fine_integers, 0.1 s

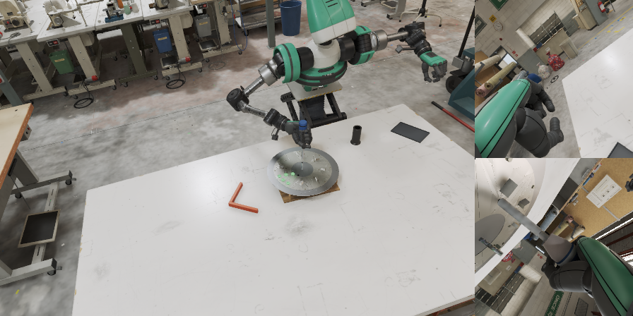R 595 -317 176, 99 -10 -8, 9 99 -13, 0, tips 35 64 103, 20 37 69, 5 36 68, -9 32 64, -22 30 62. L 529 298 270, 42 0 -91, -91 1 -42, 2, tips 17 -34 106, 18 -60 108, 7 -43 74, -10 -40 66, -21 -39 59. Base. Camera 1562 -770 1064, -75 12 -66, 26 96 -13
59486,-31679,17560,-270,16524,-1745,0,3515,6403,10250,2001,3750,6860,526,3610,6839,-904,3170,6403,-2172,3024,6176,52885,29793,27041,-19727,19872,-4430,244,1736,-3419,10623,1812,-5996,10754,662,-4329,7435,-1004,-4015,6602,-2113,-3878,5939,0,0,0

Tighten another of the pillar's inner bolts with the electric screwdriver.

59635,-31714,16954,-350,16532,-1765,0,3417,6588,10174,2089,4350,5557,472,4310,5737,-1099,4163,5588,-2158,3924,4871,52941,29746,27013,-19729,19875,-4422,253,1732,-3425,10622,1801,-5986,10743,659,-4336,7450,-969,-4067,6581,-2086,-3882,5945,-5,2,0
